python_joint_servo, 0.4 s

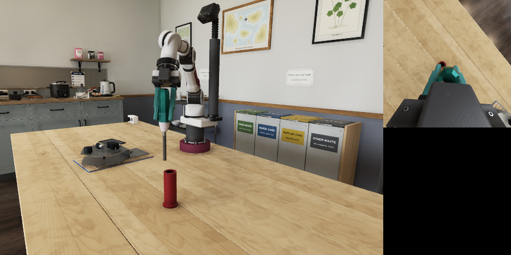R joints -43 46 47 -20 75 -24, 448 421 272, 28 28 -92, 72 -70 1, 32. Camera 809 1027 377, -60 -78 -19, -80 61 1
arm.servo_j([-0.751, 0.799, 0.816, -0.354, 1.309, -0.422])
arm.gripper.move(0.032)

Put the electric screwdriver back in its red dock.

arm.servo_j([-0.772, 0.884, 0.721, -0.332, 1.311, -0.476])
arm.gripper.move(0.000)
